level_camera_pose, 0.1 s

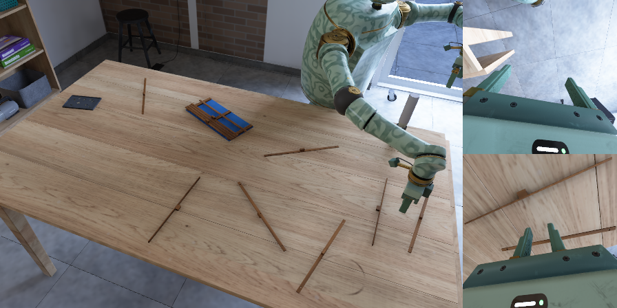R 569 897 726, 0 100 -1, 56 1 83, 32. L 992 816 1364, 0 100 0, 73 0 69, 110. Base. Camera 948, 0 68 73, 100 -1 0
R642724431500600499556501583032 L748704591500600500573500569110 B500500500

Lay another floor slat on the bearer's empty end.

R642724432 B517508504
